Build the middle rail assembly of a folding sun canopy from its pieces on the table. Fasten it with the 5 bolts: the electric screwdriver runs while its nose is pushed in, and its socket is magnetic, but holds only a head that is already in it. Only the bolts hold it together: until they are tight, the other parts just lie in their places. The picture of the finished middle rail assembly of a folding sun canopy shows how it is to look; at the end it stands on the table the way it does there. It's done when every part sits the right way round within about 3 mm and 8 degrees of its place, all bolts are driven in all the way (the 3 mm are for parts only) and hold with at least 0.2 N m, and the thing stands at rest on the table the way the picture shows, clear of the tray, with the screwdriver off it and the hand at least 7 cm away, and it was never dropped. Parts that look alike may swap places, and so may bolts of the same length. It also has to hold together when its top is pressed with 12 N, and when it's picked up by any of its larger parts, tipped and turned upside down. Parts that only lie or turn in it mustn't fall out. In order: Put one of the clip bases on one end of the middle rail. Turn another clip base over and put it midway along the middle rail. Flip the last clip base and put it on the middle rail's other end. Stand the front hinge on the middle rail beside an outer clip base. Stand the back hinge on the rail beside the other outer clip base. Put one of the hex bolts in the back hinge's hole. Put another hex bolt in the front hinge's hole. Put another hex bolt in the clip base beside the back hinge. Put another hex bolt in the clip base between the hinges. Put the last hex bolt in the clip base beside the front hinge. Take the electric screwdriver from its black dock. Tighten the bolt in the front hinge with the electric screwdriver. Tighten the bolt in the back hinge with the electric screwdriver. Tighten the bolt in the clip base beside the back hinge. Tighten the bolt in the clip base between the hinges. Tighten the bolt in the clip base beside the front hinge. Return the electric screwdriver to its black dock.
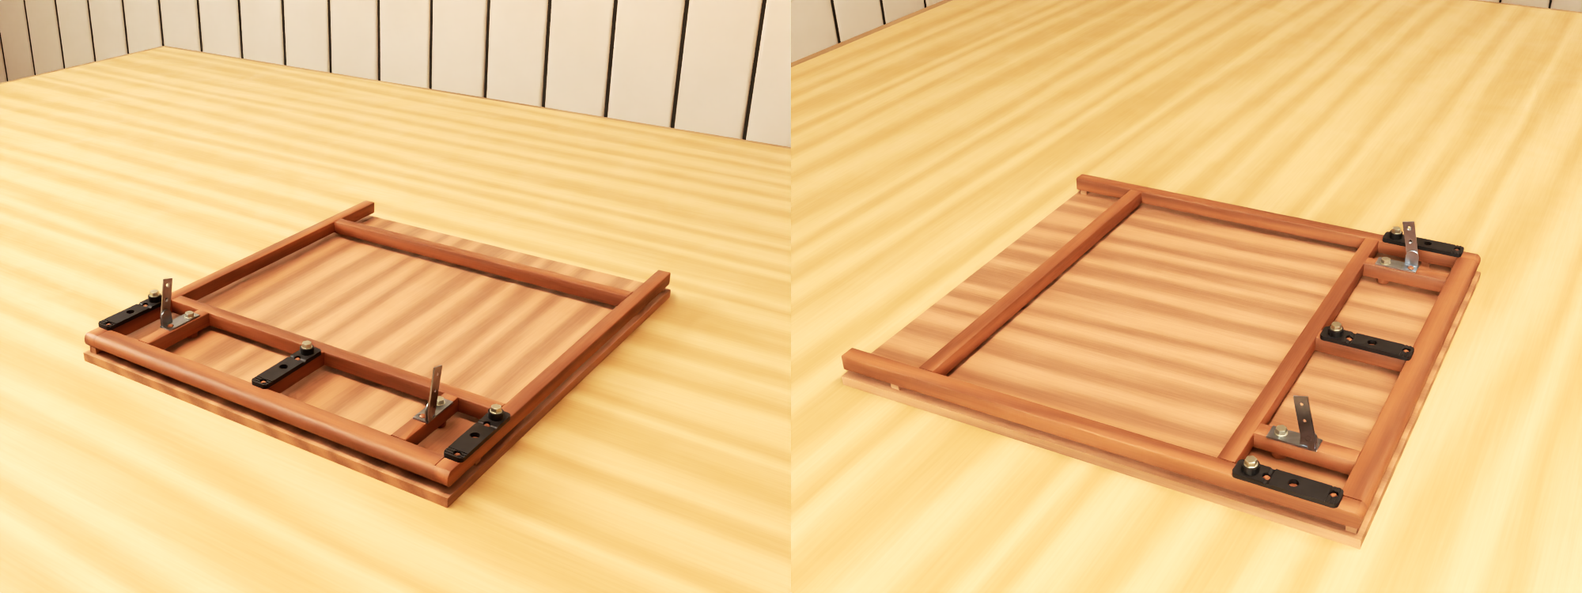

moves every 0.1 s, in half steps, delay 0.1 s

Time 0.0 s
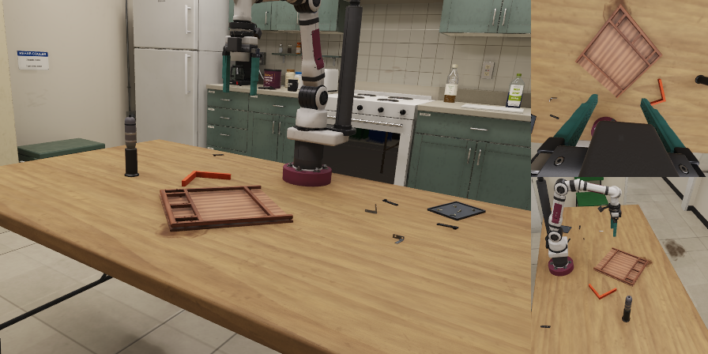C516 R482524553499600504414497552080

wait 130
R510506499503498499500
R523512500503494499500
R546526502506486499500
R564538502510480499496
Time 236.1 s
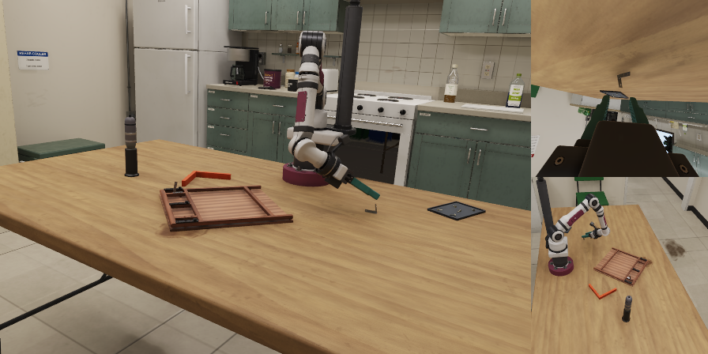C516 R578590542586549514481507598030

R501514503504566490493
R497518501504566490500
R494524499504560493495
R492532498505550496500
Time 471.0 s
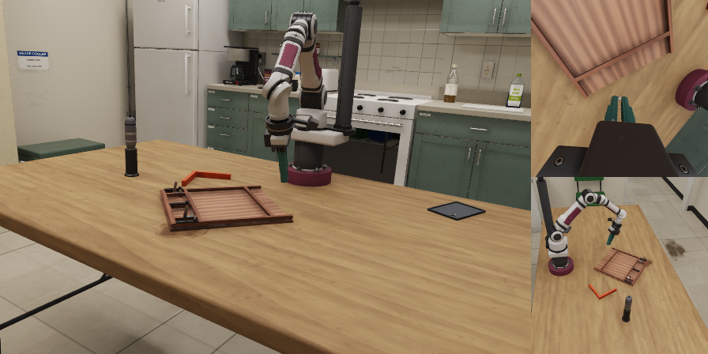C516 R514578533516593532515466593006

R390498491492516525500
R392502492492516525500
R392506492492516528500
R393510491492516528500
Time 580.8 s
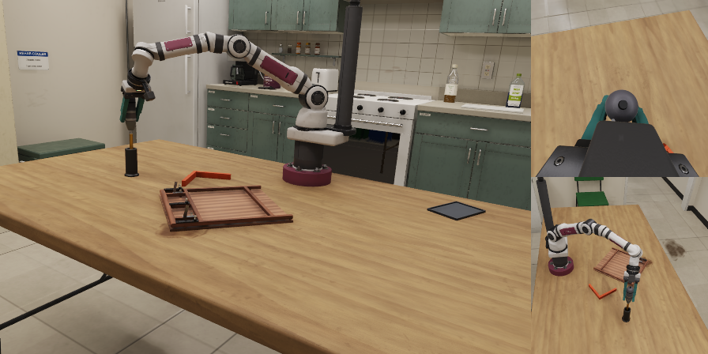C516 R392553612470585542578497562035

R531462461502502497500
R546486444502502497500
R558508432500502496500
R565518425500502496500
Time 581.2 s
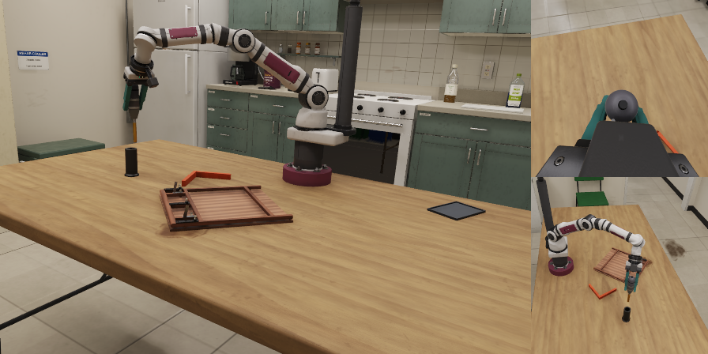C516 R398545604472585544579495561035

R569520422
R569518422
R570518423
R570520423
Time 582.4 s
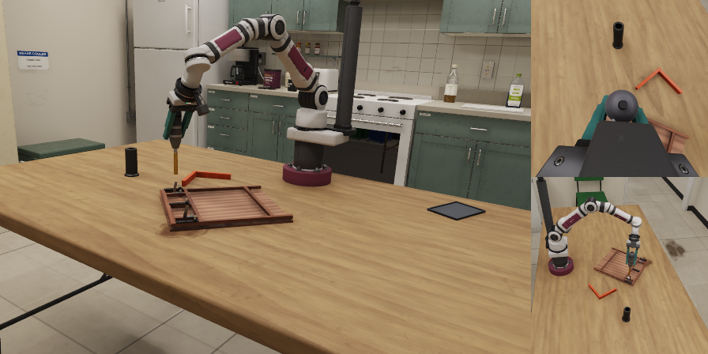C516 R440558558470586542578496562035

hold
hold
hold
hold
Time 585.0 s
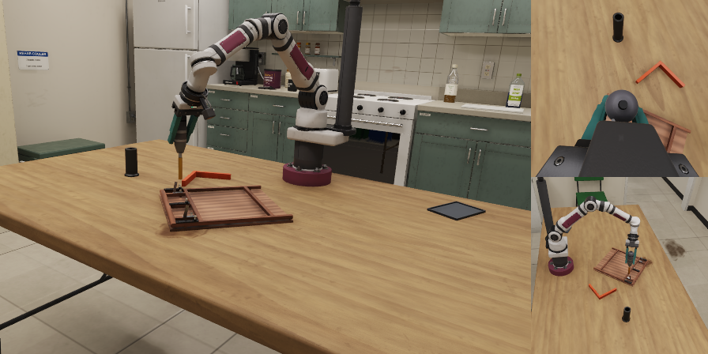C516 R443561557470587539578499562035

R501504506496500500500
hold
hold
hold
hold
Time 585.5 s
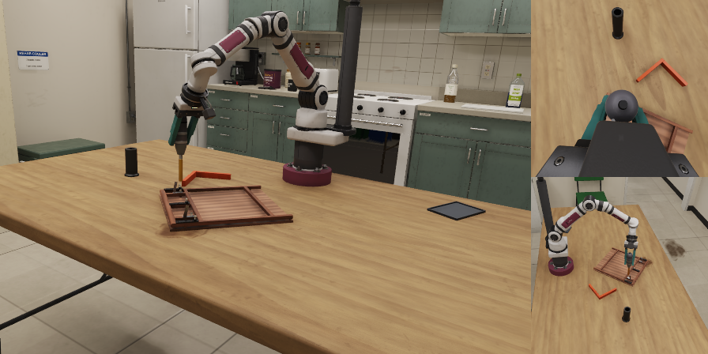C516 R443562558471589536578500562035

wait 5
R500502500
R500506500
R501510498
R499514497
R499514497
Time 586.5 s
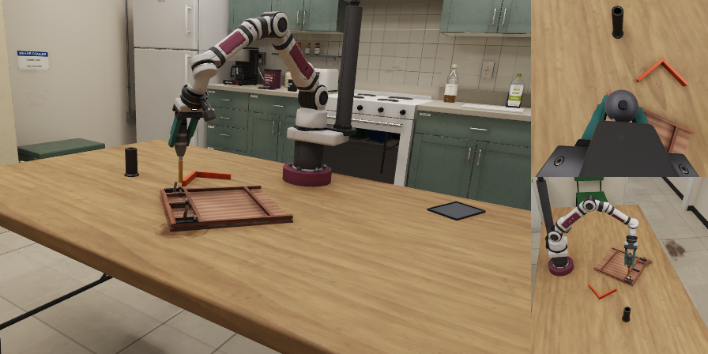C516 R443563558471589536578500562035

R501512498
R501510498
R500508500
R500506500
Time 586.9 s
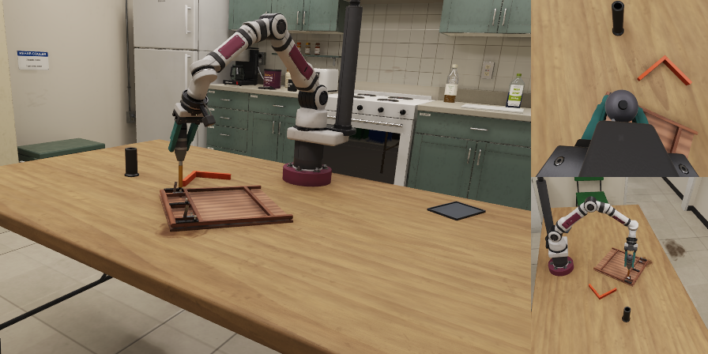C516 R443567557471589536578500562035

R500506500
R501504498
R501502498
hold
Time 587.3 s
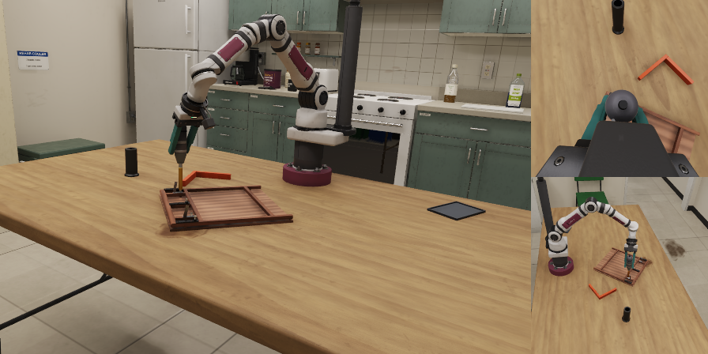C516 R443568557471589536578500562035

R500502500
hold
hold
hold
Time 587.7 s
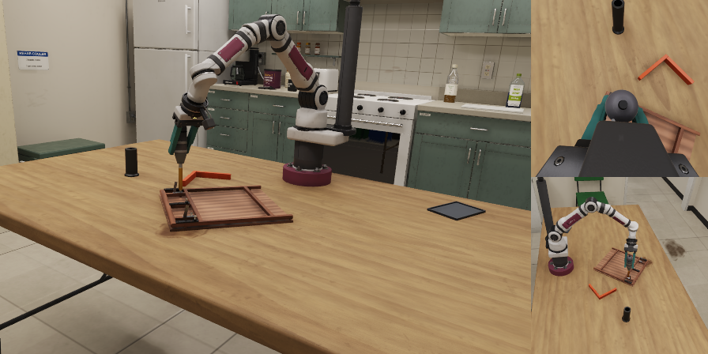C516 R443568557471588536578500562035

hold
hold
hold
hold
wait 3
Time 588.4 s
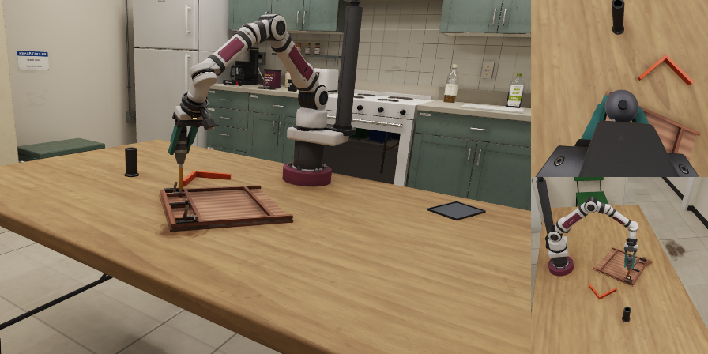C516 R443568557471588536578500562035

hold
hold
R499502497
hold
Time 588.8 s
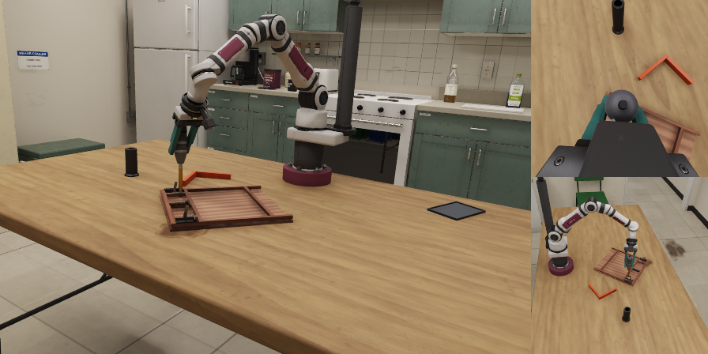C516 R443568557471588536578500562035

R499502497
R501502498
R503502499
R504502500
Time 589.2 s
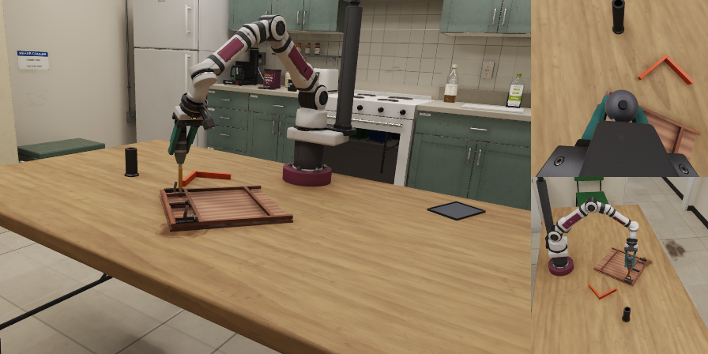C516 R443568557471588537578500562035

R503502502
R502502504
R500502504
R498502503
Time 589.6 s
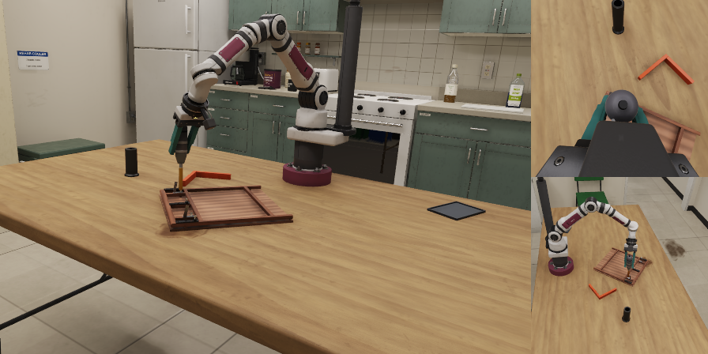C516 R443568557470588536578501562035

R494502501
hold
R497500498
R499500494
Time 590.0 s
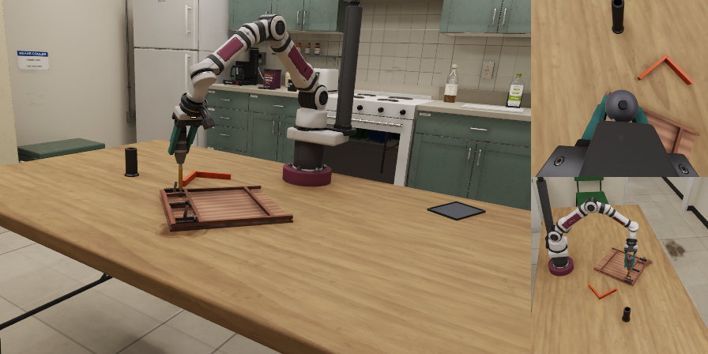C516 R443568558472589536578500562035

hold
R501502498
R502500501
hold
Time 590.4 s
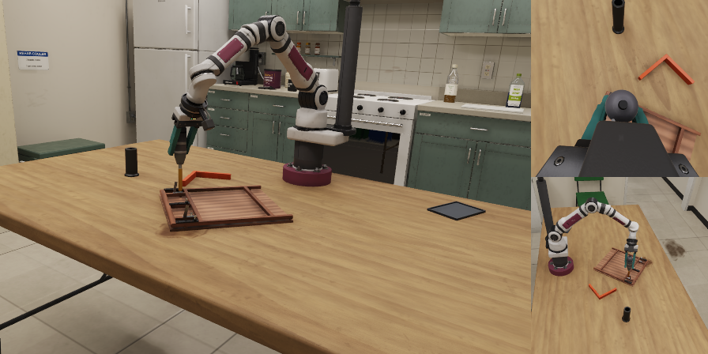C516 R443569557471588537578500562035

hold
hold
hold
hold
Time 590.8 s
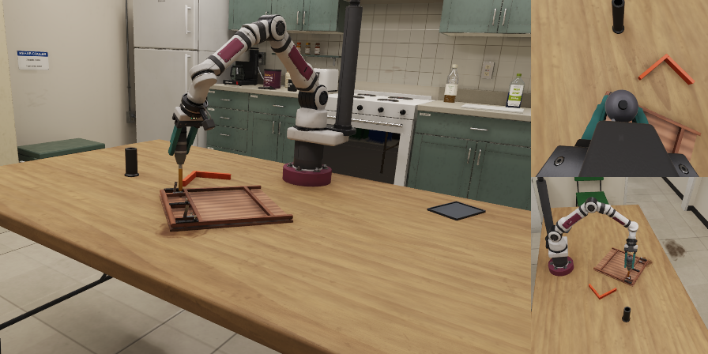C516 R443569557471589536578500562035

hold
hold
hold
hold
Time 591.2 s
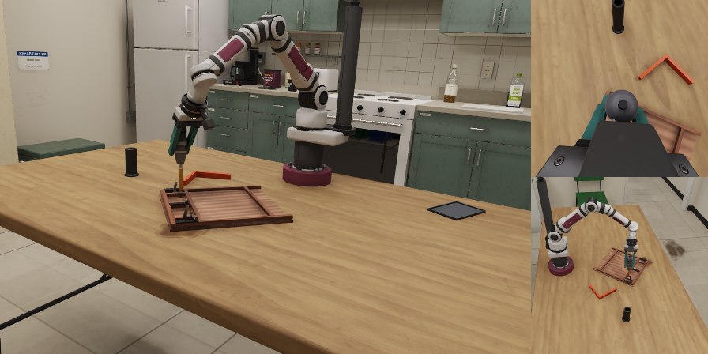C516 R443569557471589536578500562035

hold
R501498498
R500498496504500500500
R501498494506500501500
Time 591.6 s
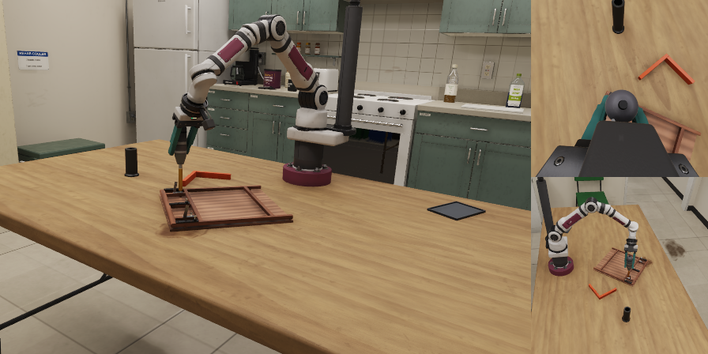C516 R443569557471588537578500562035

R502498492506500501500
R502498492506500501500
R501498494507500500500
R500498496
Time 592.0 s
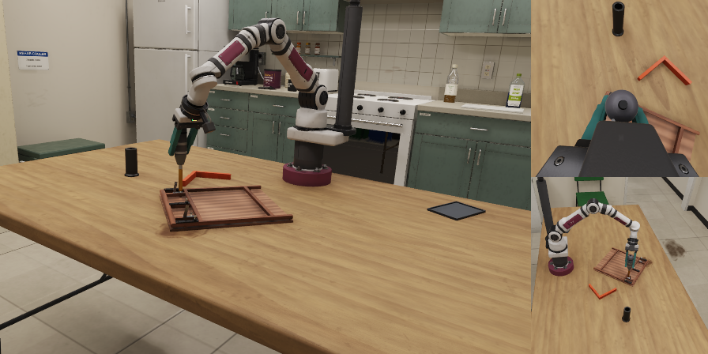C516 R443568555470586541578497562035

R499498497
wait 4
R500500500
R500504500
R501508498
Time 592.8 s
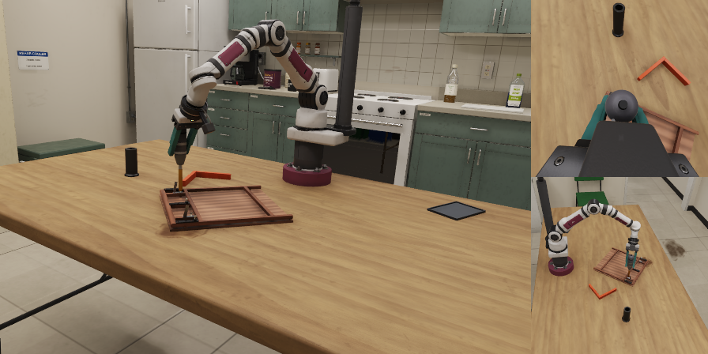C516 R443568555470586542578496562035

R501510498
hold
hold
R500506500
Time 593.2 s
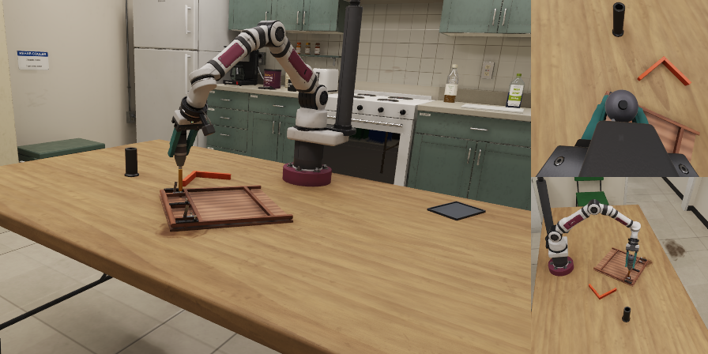C516 R443569555470585543578496562035

hold
R500508500
hold
hold
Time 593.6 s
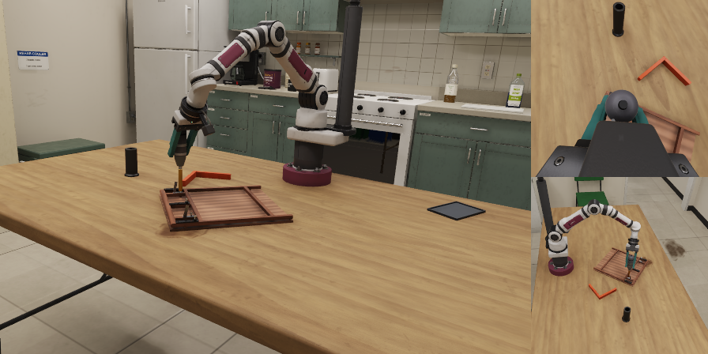C516 R443569555470585543578496562035

hold
hold
R500508500
hold
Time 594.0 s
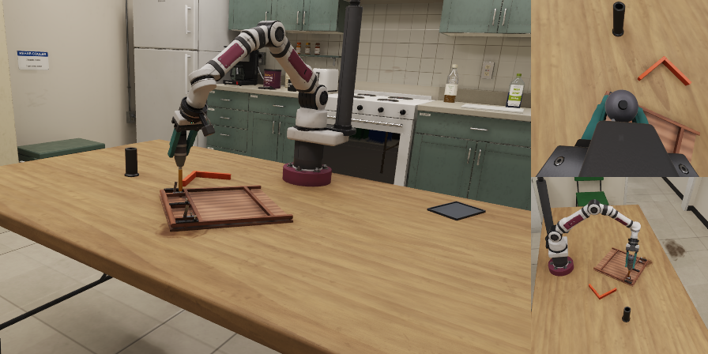C516 R443569555470585543578496562035

hold
hold
hold
R501508498
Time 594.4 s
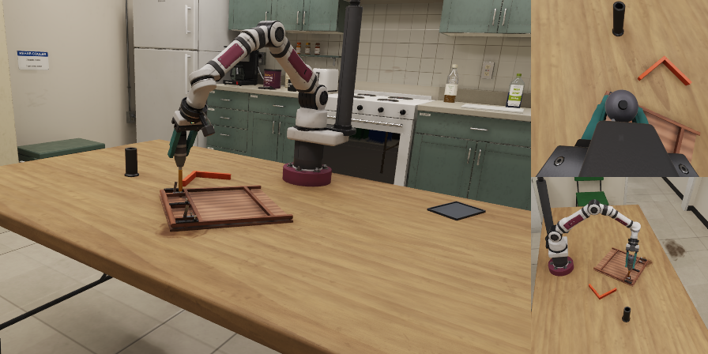C516 R443570555470585543578496562035

hold
hold
hold
R502508501
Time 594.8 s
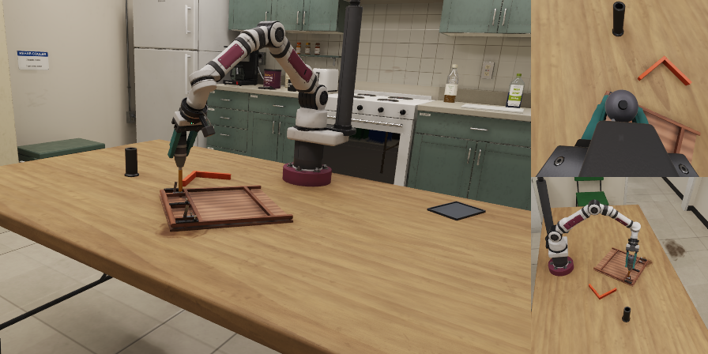C516 R443570555470585543578496562035

hold
hold
hold
R500508500
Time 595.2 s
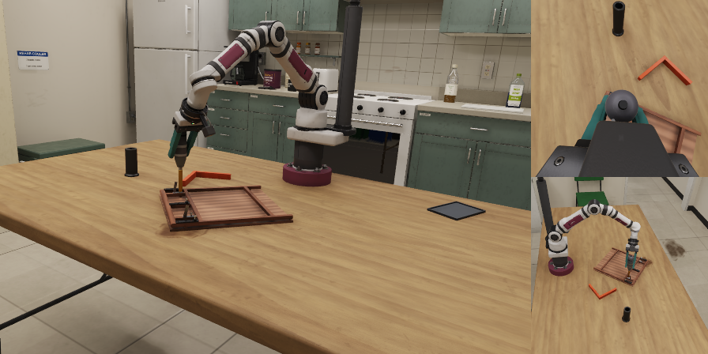C516 R443570555470585543578497562035

hold
hold
hold
hold
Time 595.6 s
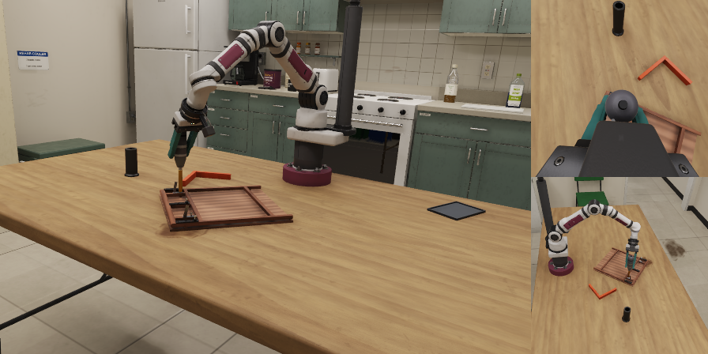C516 R443570555470585543578496562035

R500508500
hold
hold
hold
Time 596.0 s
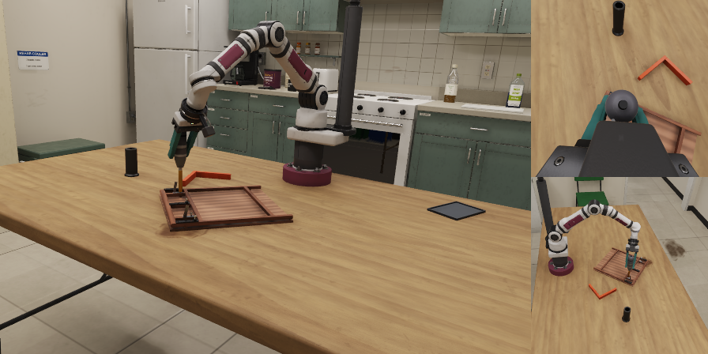C516 R443570555470585543578496562035

hold
R500508500
hold
hold
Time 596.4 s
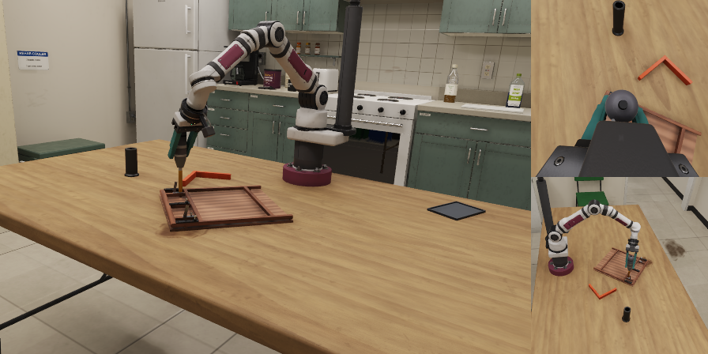C516 R443570555470585543578496562035

hold
R501508498
hold
R500508500
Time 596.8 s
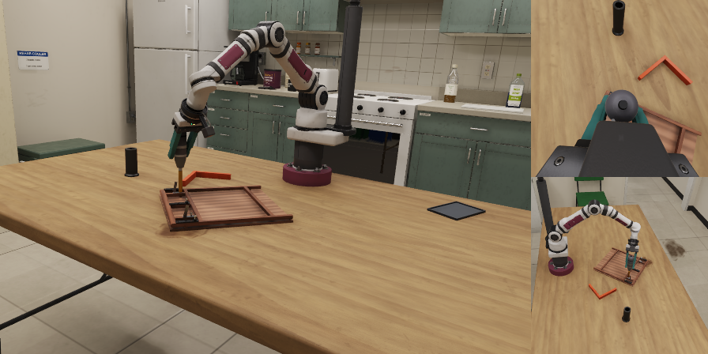C516 R443570555470585543578496562035

hold
hold
hold
R500508500
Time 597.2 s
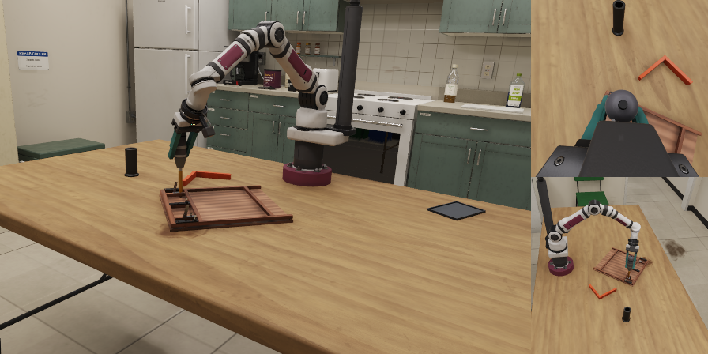C516 R443571555470585543578496562035

R500510500
hold
R500508500
hold
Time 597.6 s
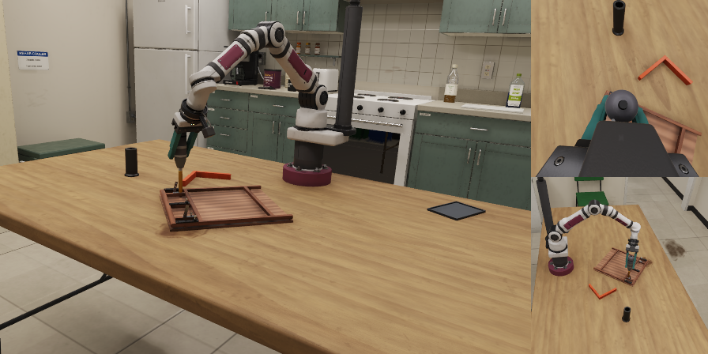C516 R443571555470585543578496562035

hold
hold
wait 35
R501502498
R504498498501500503500
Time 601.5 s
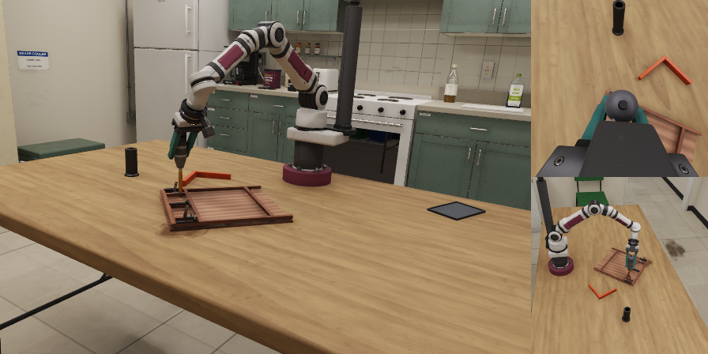C516 R443570555470585543578496562035

R507500493504500505500
R509502489507500504500
R511502486510500506500
R514502481513500510500
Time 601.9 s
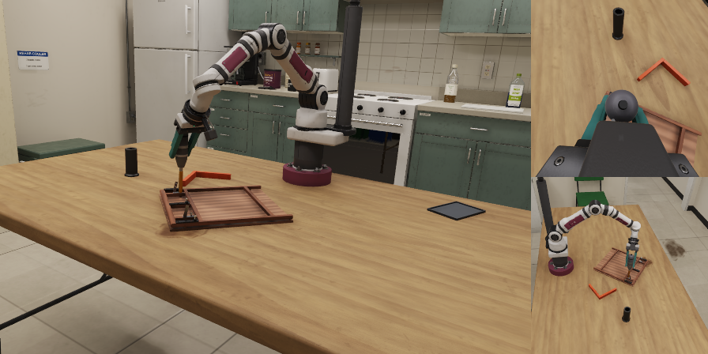C516 R444570553466581548579496562035

R515504479514500511500
R517506480515500514500
R518506478515498514500
R515506479514498511500
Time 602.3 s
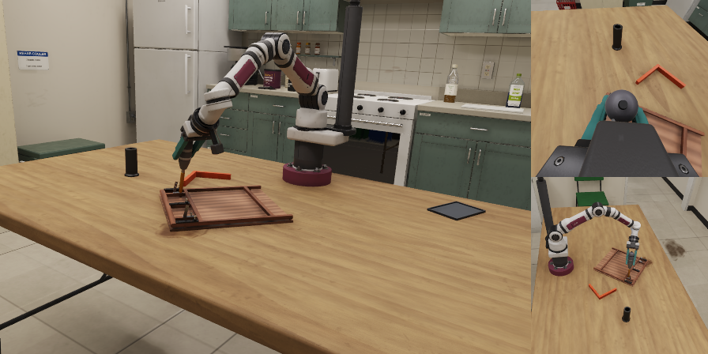C516 R448570549457569559579497561035

R513508480514500511500
R511508481513500510500
R509506485509498508500
R506504490506498506500
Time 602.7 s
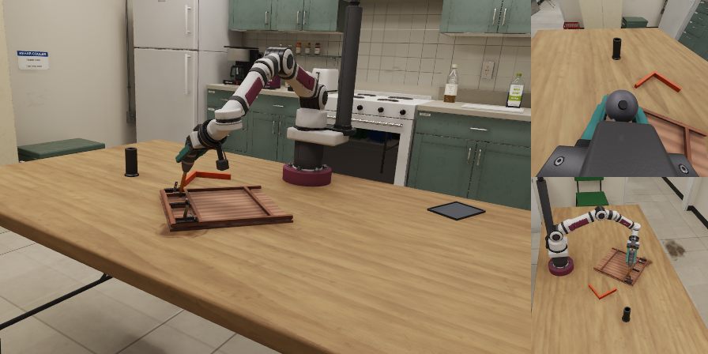C516 R451571545451555568579496561035

R503500495502500504500
R499494497
R498488499
R500486500
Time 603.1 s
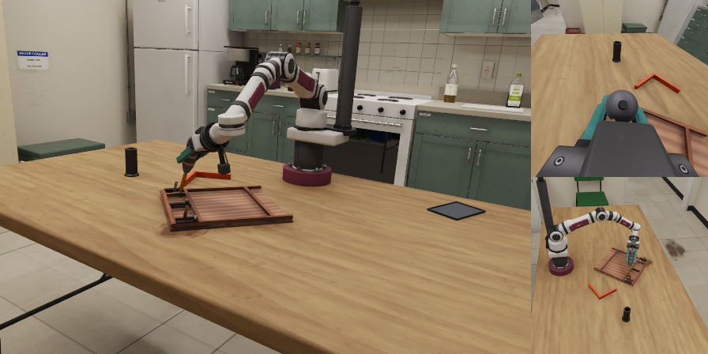C516 R451570544450553568579497561035

R500490500
hold
hold
hold
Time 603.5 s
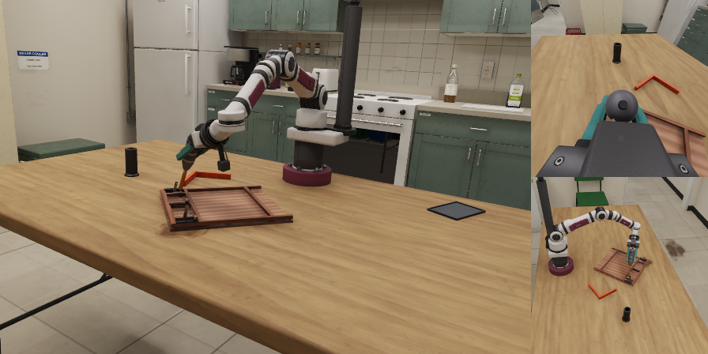C516 R451569544450553568579497561035

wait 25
R502492492499494497500
R504484482497488493500
R506474464496478488500
R507464446493466481500
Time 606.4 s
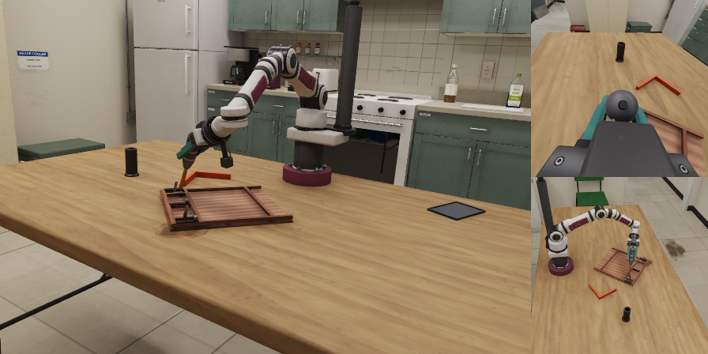C516 R452566541448556564575495566035

R510462431489456477500
R511464420486450473500
R514474412484446472500
R514486408483444473500
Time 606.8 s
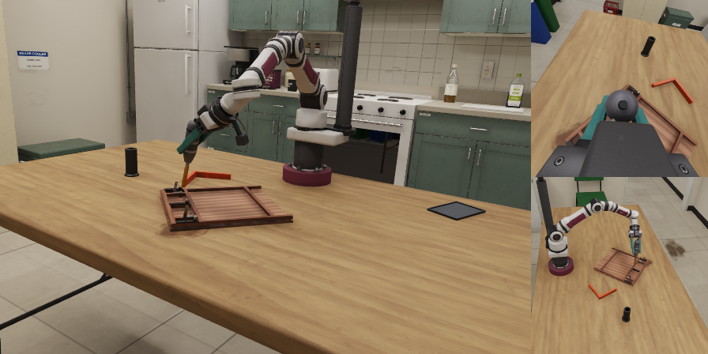C516 R454559527441570541548489587035

R516496413482446475500
R516502421484450476500
R513504437487462483500
R507504458490474489500
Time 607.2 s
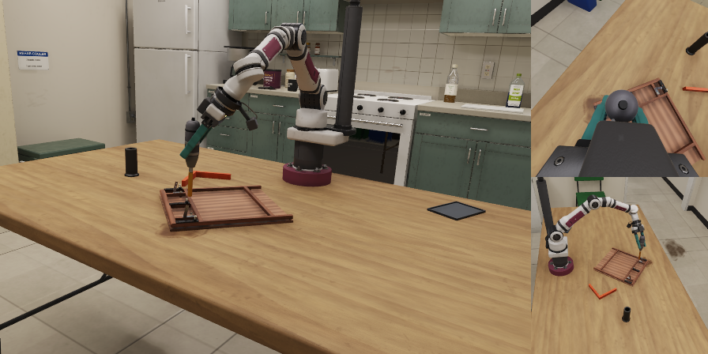C516 R456559510446583512511494599035

R504504479494486494500
R502500492
hold
hold
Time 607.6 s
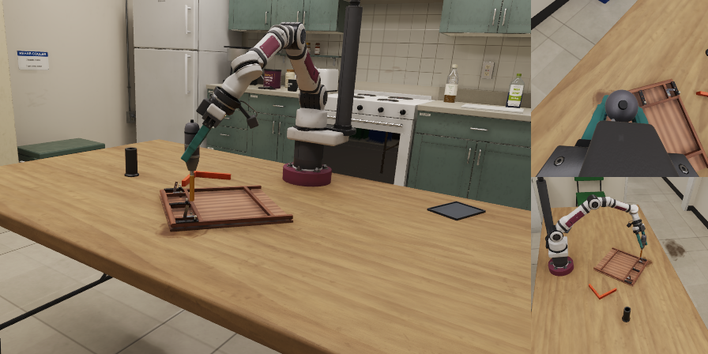C516 R457560506448585504503497600035

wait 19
R499500502498498499500
R493506503498500496500
R492510505499502494500
R493508503
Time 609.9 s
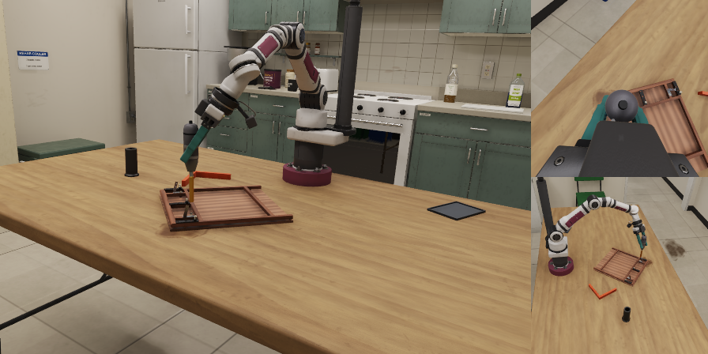C516 R456561506450586503503498600035

hold
hold
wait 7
R502502501
R502506501
